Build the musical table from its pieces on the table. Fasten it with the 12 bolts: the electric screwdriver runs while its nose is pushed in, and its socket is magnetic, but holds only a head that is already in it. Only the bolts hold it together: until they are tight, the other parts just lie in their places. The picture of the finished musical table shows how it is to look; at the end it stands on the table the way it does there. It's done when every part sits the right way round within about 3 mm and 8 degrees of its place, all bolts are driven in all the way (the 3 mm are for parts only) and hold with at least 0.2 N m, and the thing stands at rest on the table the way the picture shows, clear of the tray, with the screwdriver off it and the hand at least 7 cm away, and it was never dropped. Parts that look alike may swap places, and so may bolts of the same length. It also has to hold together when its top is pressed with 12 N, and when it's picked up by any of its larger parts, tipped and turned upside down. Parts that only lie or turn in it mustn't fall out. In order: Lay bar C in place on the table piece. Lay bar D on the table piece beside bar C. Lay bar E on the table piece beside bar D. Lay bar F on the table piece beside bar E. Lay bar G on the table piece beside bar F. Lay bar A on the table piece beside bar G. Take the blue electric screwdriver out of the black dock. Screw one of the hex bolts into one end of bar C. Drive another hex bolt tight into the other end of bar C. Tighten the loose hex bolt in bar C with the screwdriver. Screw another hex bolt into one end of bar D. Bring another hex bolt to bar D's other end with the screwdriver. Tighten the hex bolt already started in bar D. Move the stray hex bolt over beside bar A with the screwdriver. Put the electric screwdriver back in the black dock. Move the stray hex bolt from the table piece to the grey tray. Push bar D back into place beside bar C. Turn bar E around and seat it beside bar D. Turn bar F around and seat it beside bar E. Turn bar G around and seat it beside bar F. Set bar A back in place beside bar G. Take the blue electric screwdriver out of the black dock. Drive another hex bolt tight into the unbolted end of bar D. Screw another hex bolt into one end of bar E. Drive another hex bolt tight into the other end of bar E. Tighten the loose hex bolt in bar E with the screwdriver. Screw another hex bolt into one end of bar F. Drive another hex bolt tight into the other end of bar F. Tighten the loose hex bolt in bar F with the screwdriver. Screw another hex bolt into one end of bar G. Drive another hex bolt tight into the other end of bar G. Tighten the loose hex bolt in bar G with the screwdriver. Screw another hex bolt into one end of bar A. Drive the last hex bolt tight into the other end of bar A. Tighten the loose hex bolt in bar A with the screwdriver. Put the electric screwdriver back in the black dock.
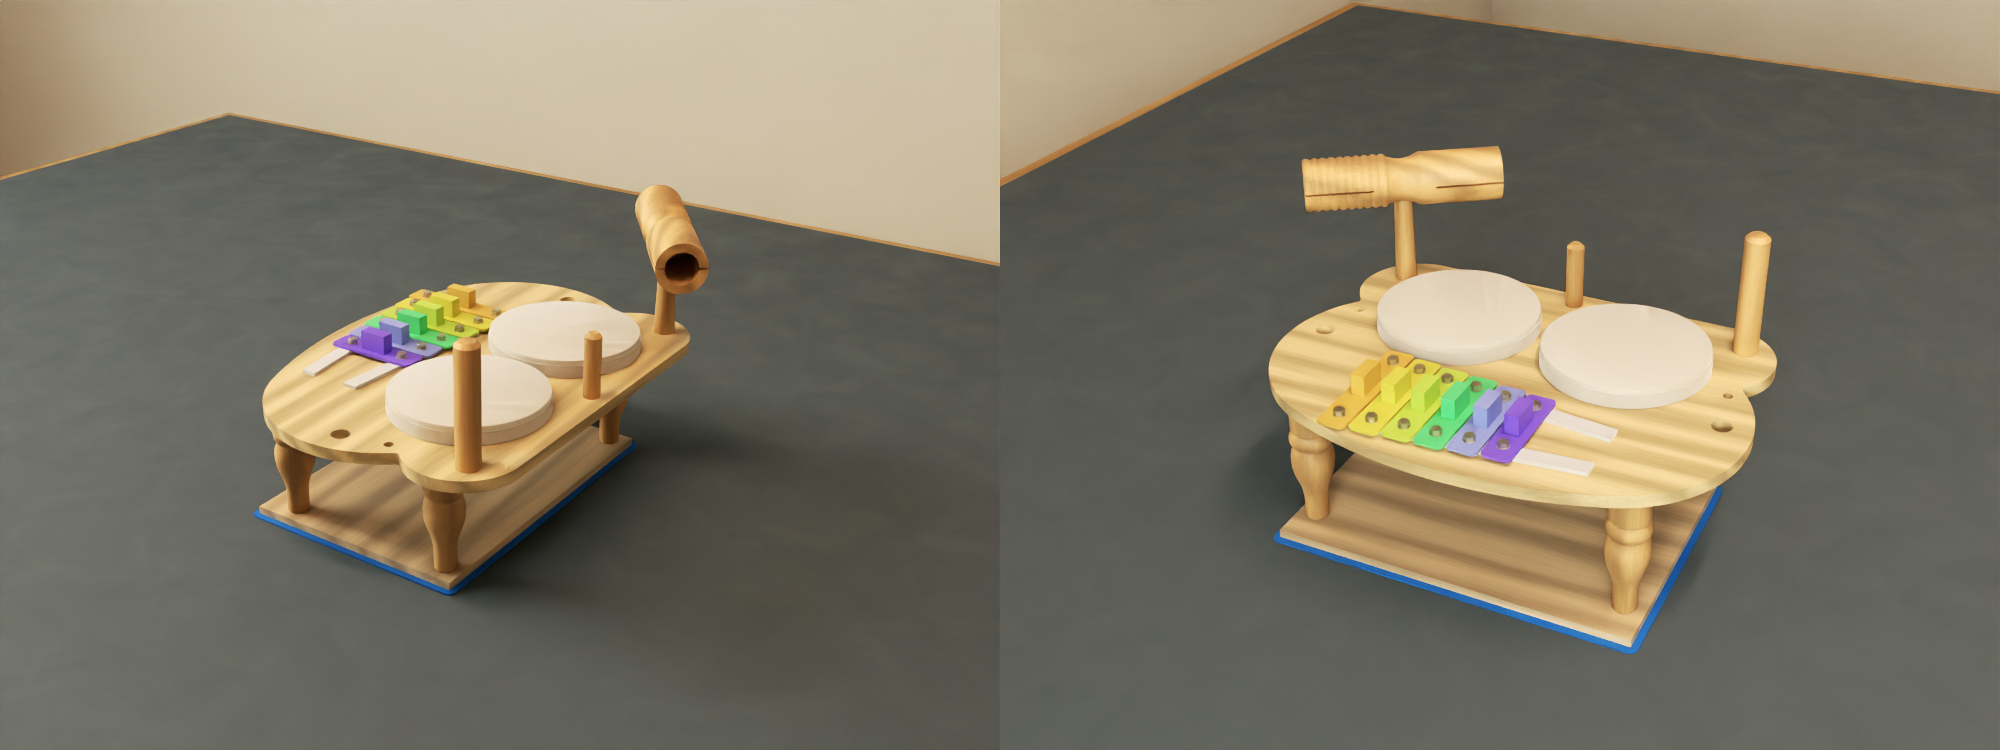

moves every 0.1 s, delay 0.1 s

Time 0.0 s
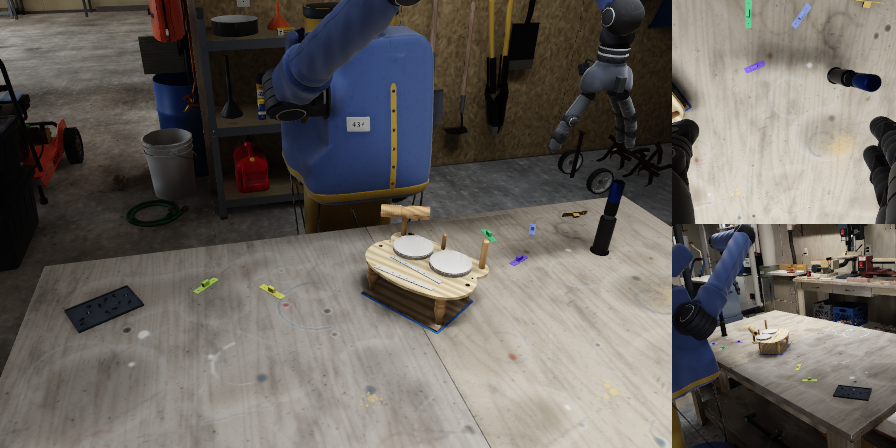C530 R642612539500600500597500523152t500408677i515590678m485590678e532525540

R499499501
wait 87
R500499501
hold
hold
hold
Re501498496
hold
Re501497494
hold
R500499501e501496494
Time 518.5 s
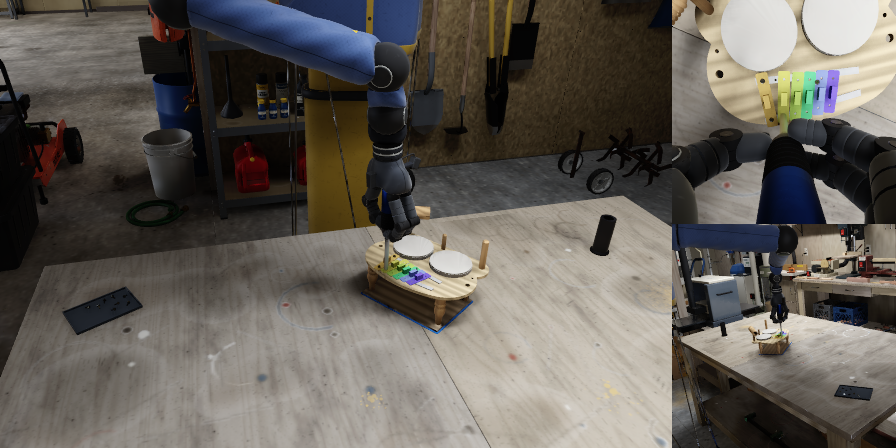C530 R527651504506600500554497416014t500479658i515512659m485519660e424534535

hold
R501499501
R501499501
Ri500489494
R501500501
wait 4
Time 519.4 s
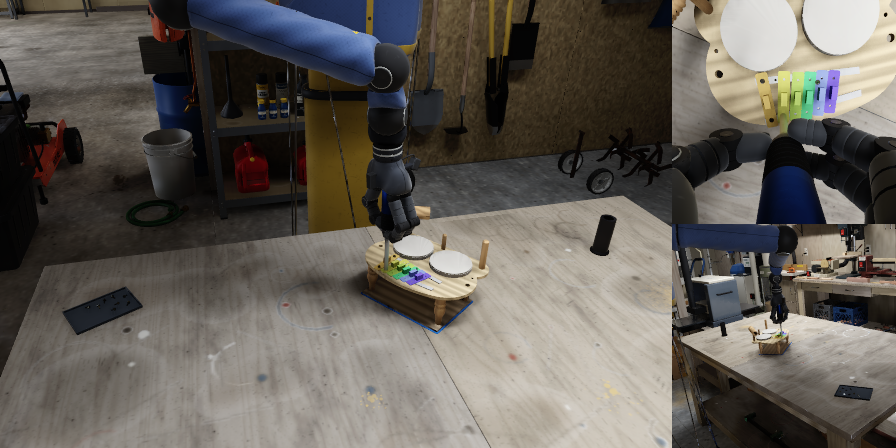C530 R527652504506600500554497416014t500479658i515512659m485519660e424535535

hold
hold
Re495535509
hold
R500499502
R501499502
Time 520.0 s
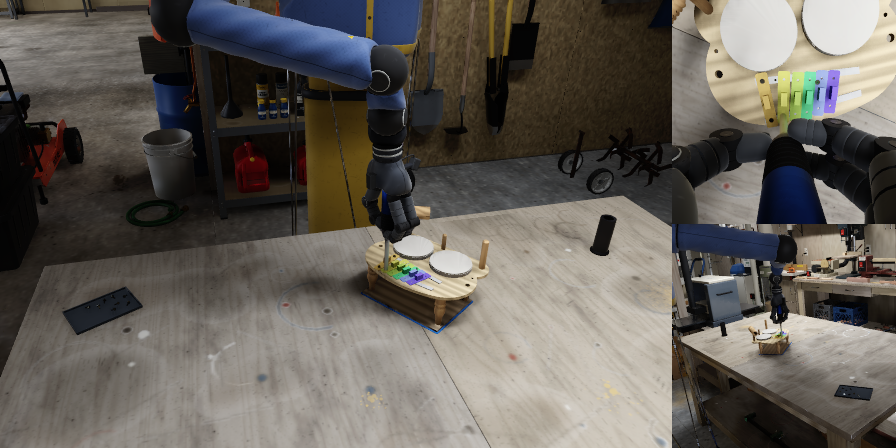C530 R527652504506600500554497416014t500479658i515512659m485519660e423543538

hold
hold
hold
hold
hold
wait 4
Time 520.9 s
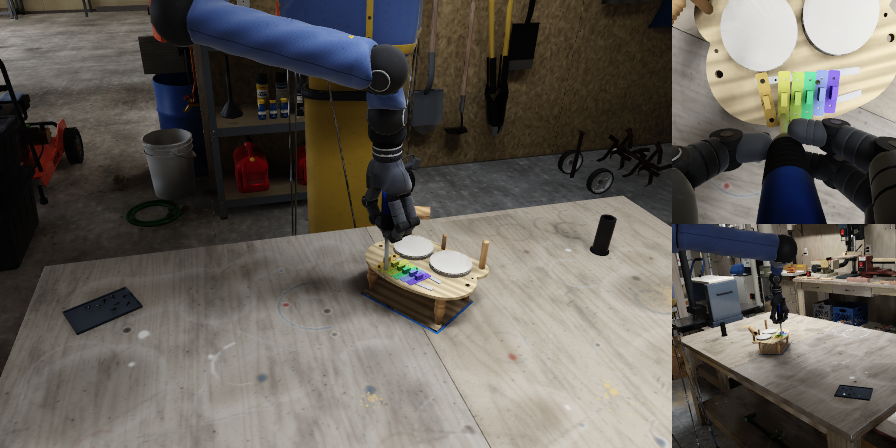C530 R527652504506600500554497416014t500480658i515512659m485519660e423543538

hold
hold
hold
hold
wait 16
R501500501t500512493i500492496m500488495
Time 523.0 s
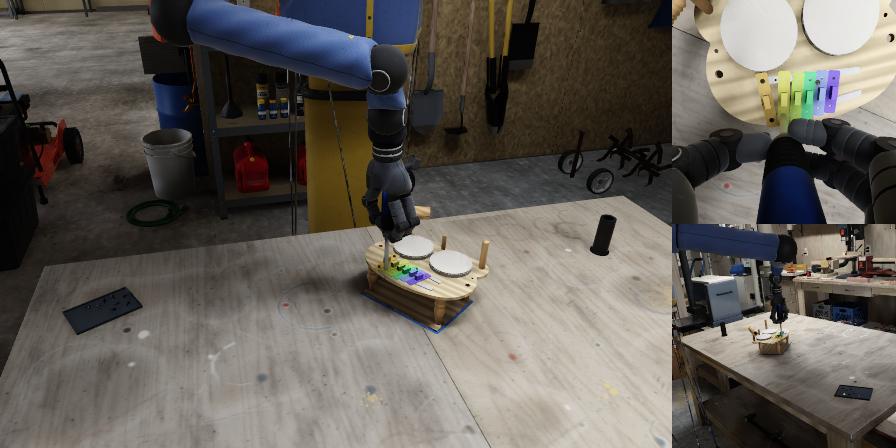C530 R527652504506600500554497416014t500480658i515512659m485519660e423543538

Rt500504498i500497499m500496499
Rt500499500i500501500m500501500
Rt500498500i500502500m500502500
Rt500497500i500503500m500503500
Rt500496500i500505500m500504500
Ri500510500
Rt500499500i500511500
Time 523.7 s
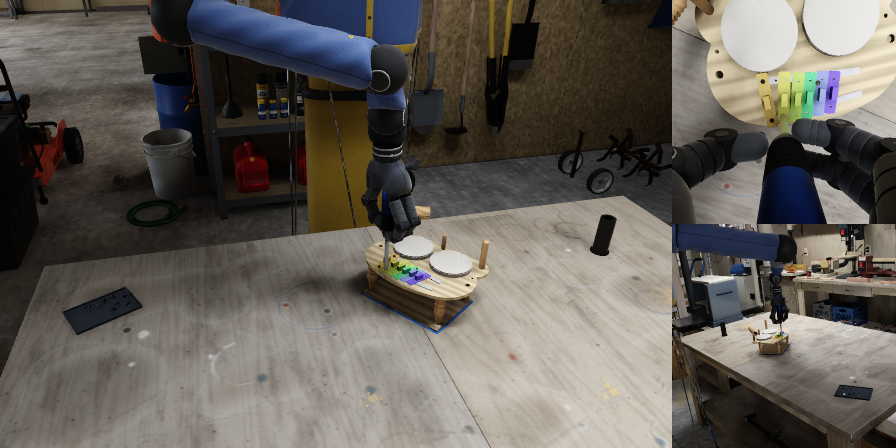C530 R527652504506600500554497416023t500475658i515517660m485524661e423543538

Rt500501500i500507500m500499500
Ri500502500
Ri500499500
R500500500499500501500i500498500e502495498
R499500500499500502500e505489496
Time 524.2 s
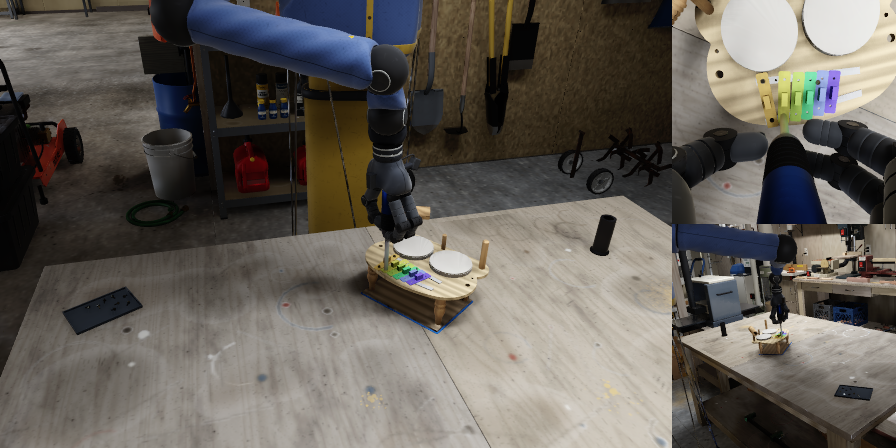C530 R527652504505600500554497416026t500475658i515524660m485523660e423543538

R500500500499500502500e506488496
R500500499498500502500
Re504494498
R500500501500500501500
hold
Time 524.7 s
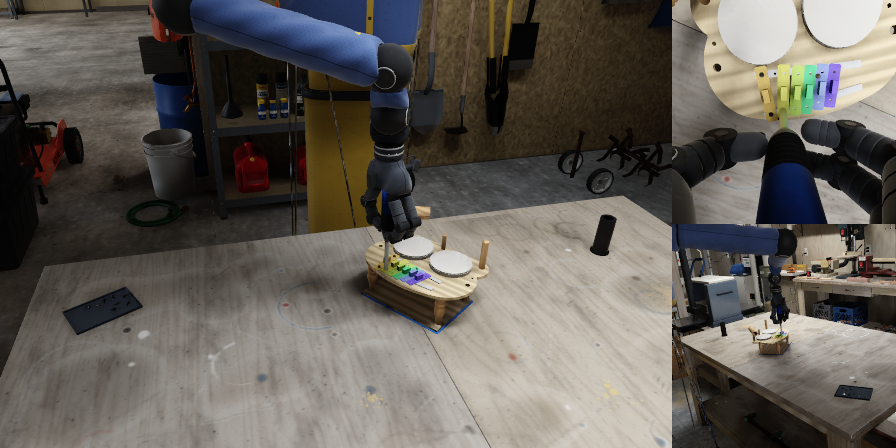C530 R526652503502600497554497416025t500475658i515523660m485523660e425537536

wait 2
Rm500499499
Rt500504500i500495500m500495499
Rm500495500
Rt500504500i500495500m500495500
Rt500499500i500501500m500495500
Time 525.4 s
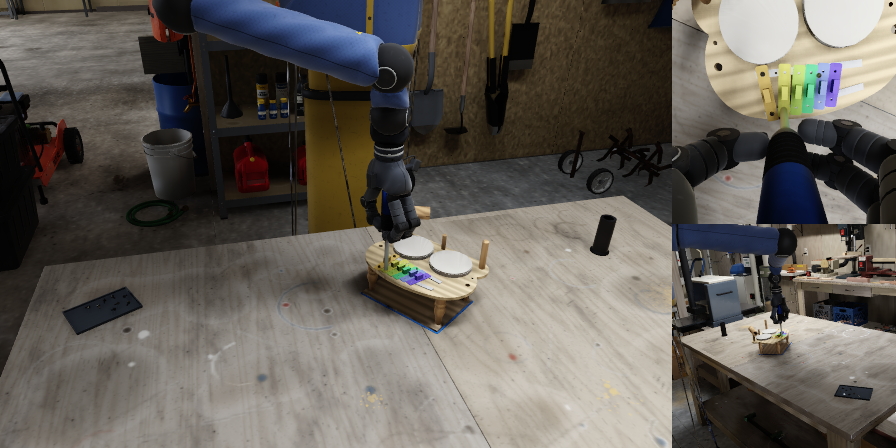C530 R526652504502600498554497416020t500477659i515520660m485519660e426537536

Rt500499500i500499500m500499500
Rt500507496i500493497m500495497
Rt500514492i500487494m500490494
Rt500518490i500485492m500487493
hold
Rt500517491i500485493m500487494
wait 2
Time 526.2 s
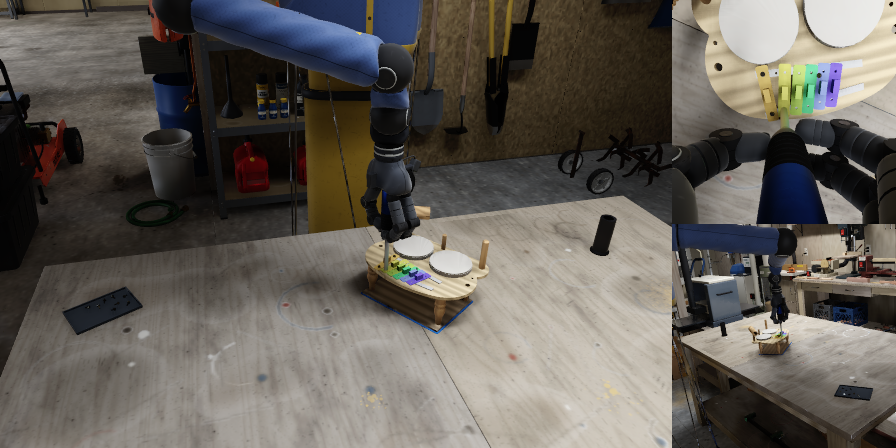C530 R526652504502600498554497416015t500479658i515518660m485516659e426537536

Rt500517490
hold
hold
hold
hold
hold
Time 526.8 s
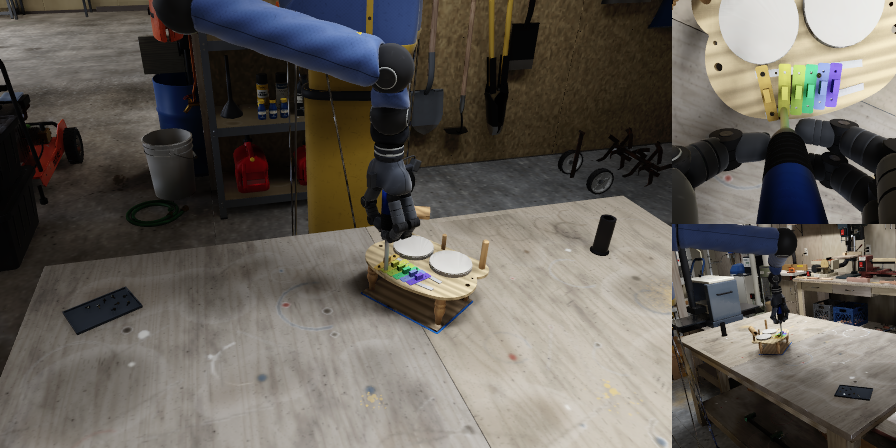C530 R526652504502600498554497416015t500479658i515518660m485516659e426537536

Ri500484492
hold
R502500501500496500500e500495499
R501500502500490500500e502483497
R501500501500487500500e502483497
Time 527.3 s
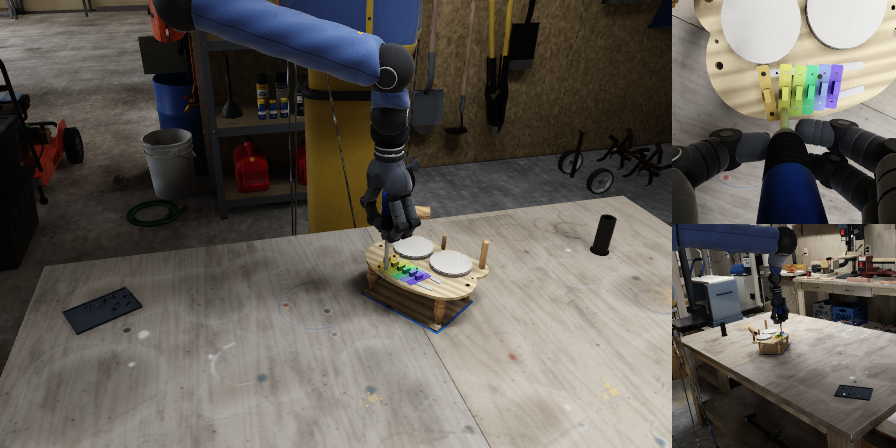C530 R526652504502600498558497418015t500479658i515518660m485516659e426536535

R501500501500486499500
R500500502500486499500
R501499502500486500500
R502500501500486500500
R502500501500486500500e501496499
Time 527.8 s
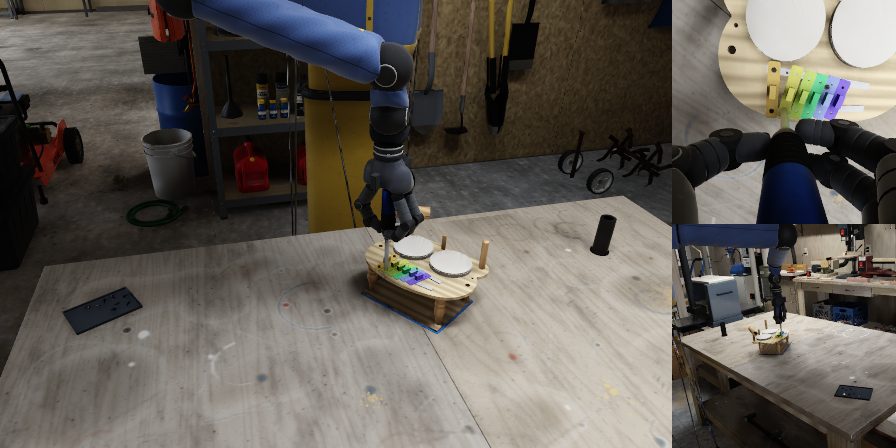C530 R526652504502600498577497436015t500479658i515518660m485516659e427530534

R501500502500487499500
R501500502500486499500
R502499501501486500500
R502500500501486500500
R501500501500486499500e501496500
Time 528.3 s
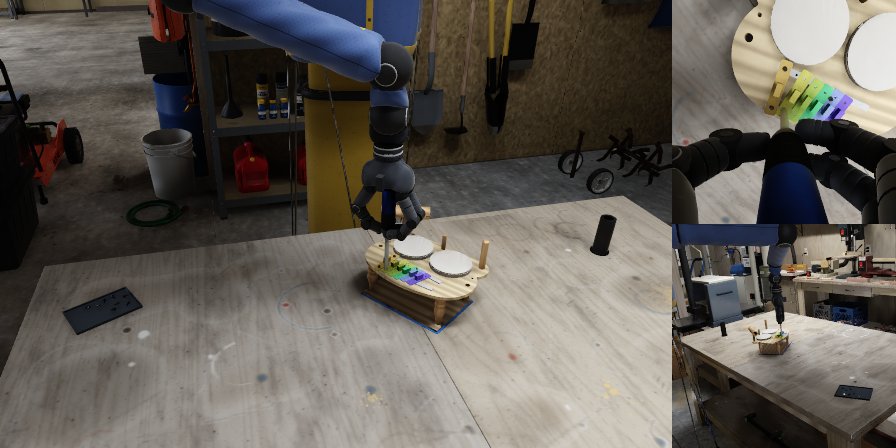C530 R526652503503600498591497458015t500479658i515518660m485516659e428527534

R501500502500487499500
R501500502500491499500
R502500502500496500500
hold
hold
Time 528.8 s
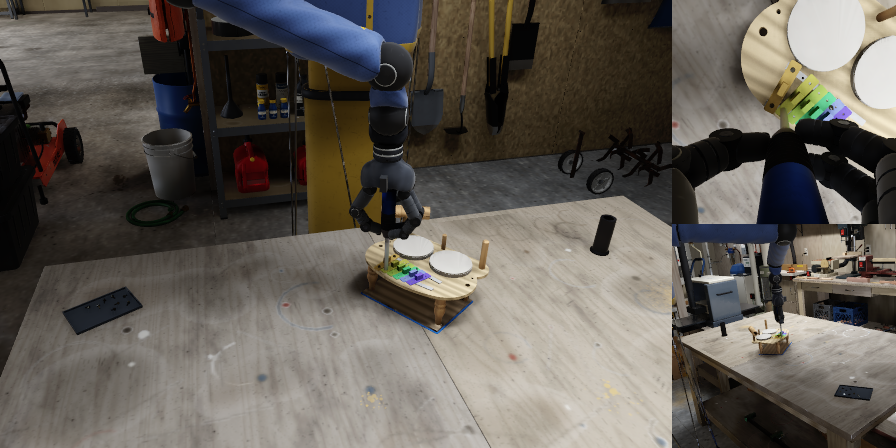C530 R526652503503600498596497474015t500479658i515518660m485516659e428524533

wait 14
Ri500484491
hold
hold
hold
Rm500488494
hold
hold
hold
hold
hold
hold
hold
hold
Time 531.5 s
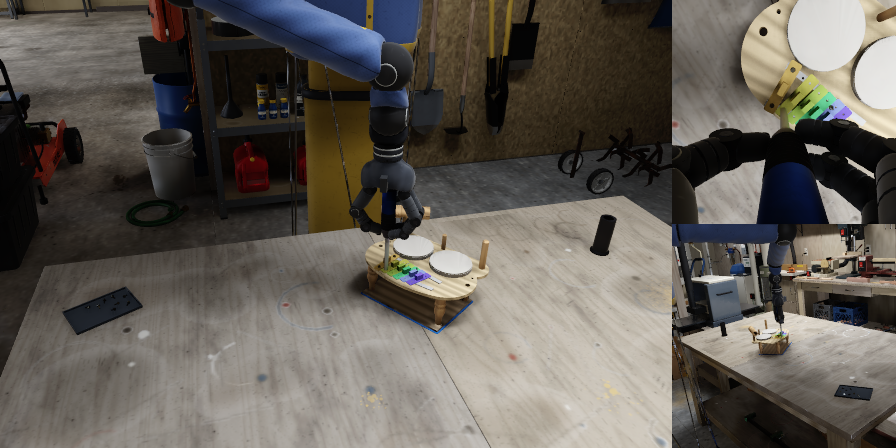C530 R526652503503600498596497474015t500479658i515518660m485516659e428524533

hold
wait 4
R501500501501492499500
R501500500501473499500
R502500501500457500500e508484497
R503500501500451500500
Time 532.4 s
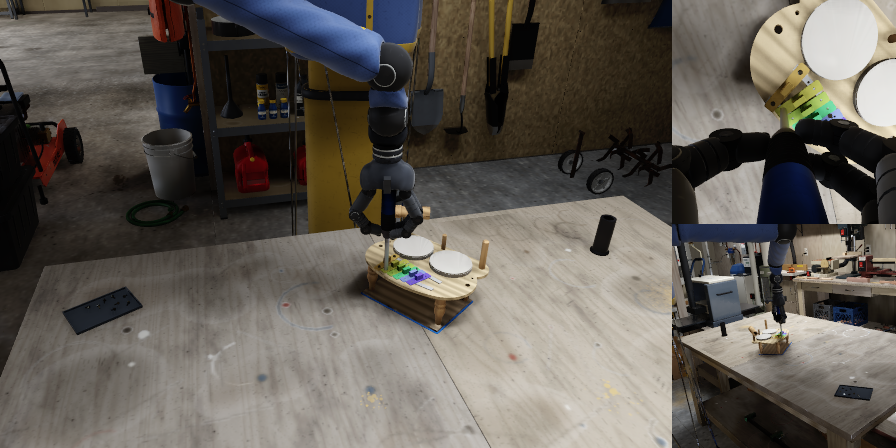C530 R526652503504600500600496501015t500479658i515518660m485516659e429523533

R502499501500450500500
R502499501500449500500t500517491e513480498
R502500502500450500500
R502500502500449500500e517480498
R502500502500449500500
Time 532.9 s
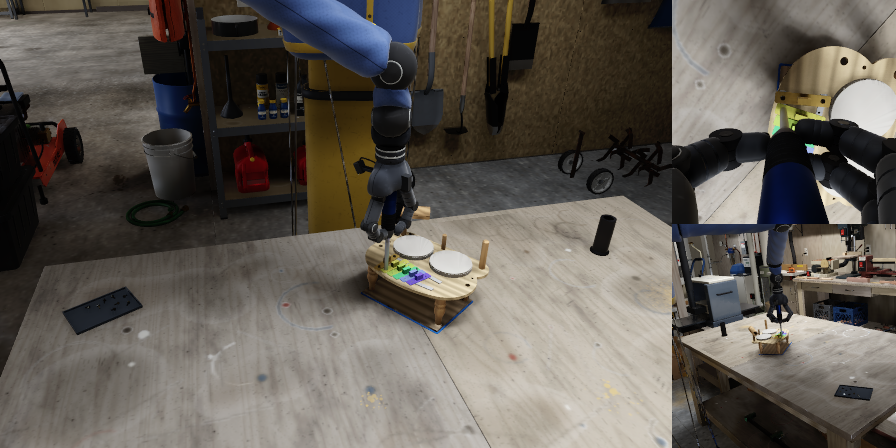C530 R527652503502600501558498582015t500479658i515518660m485515659e436511532

R502499502500455500500
R502500502501475500500
R501499502501492500500
hold
hold
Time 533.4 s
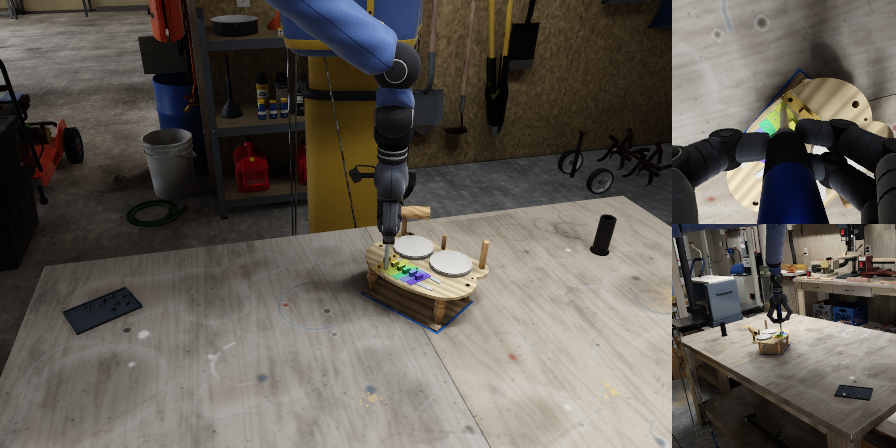C530 R527652503501600502509498600015t500479658i515518660m485515659e442504531

R501500502
hold
hold
hold
hold
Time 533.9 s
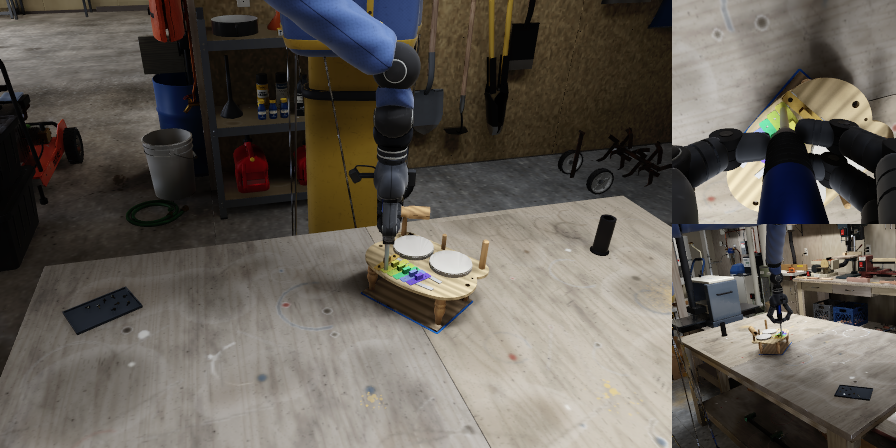C530 R527652503501600502509498600015t500479658i515518660m485515659e442504531

hold
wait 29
R501499502
hold
R501498502
R501497502
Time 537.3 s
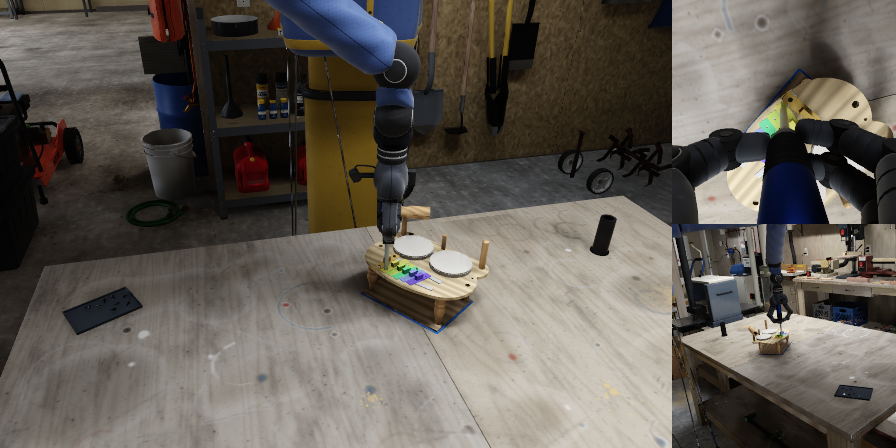C530 R527652503501600502509498600015t500479658i515518660m485515659e442503531

R501496502
R501495502
R501493502
R501492501t500517490
hold
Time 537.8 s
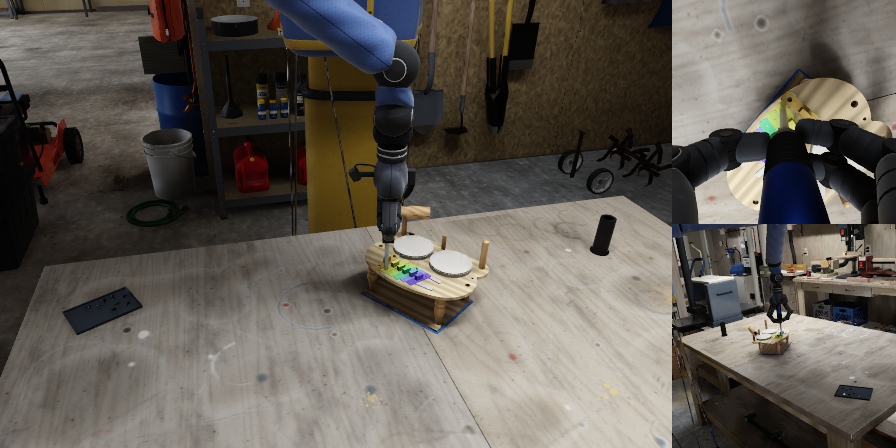C530 R527651503501600502509498600015t500479658i515518660m485515660e441503531

R501497501
hold
hold
hold
hold
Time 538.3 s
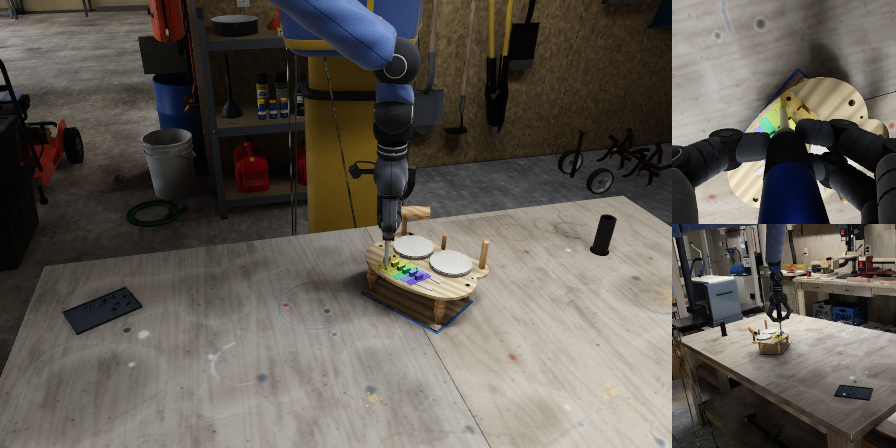C530 R527650503501600503509497600015t500479658i515518660m485515660e441502531

hold
R502493502500501500500
R504488503500504500500
R504490502500511500500
R504495502500519500500
R505497502500524500500
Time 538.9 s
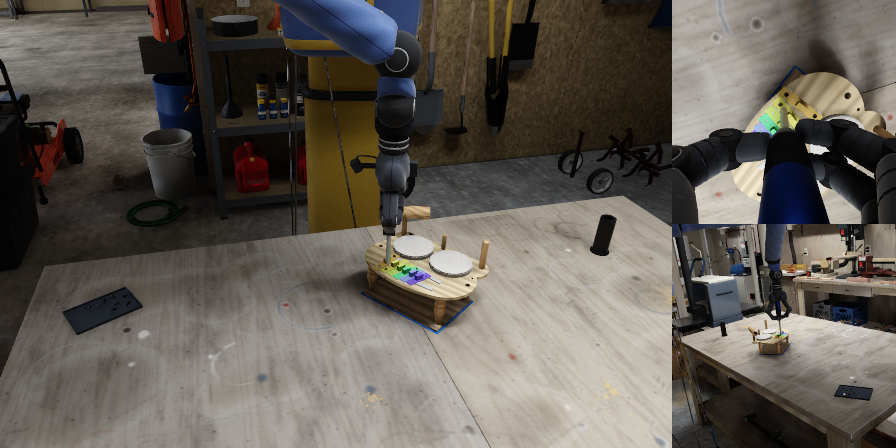C530 R528647504502600503521497598015t500479658i515518660m485515660e439503531

R505497503500526501500e497512500
R504497502500527500500
R504497503500527500500
R504496502500526500500e498510500
R505498503500526501500i500484490
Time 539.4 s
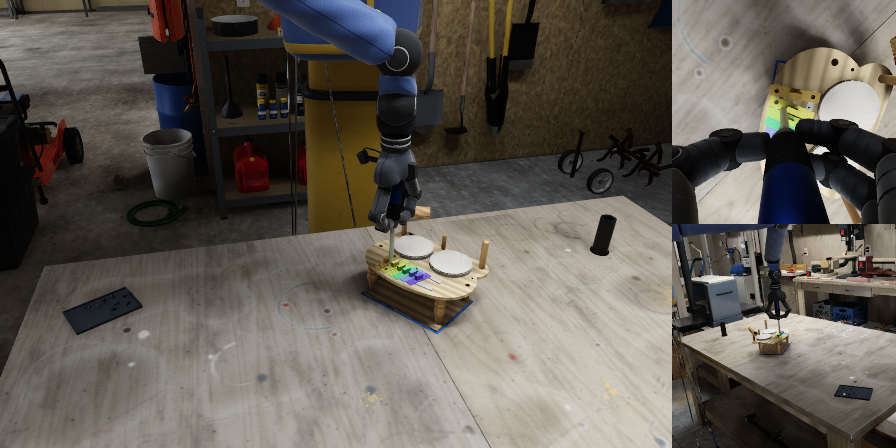C530 R530646505503600502566497575015t500479658i515518660m485515660e436509532

R504499502500527500500
R504501503500527500500
R503498501500527500500
R503497502500527500500e499510501
R504498503500526501500
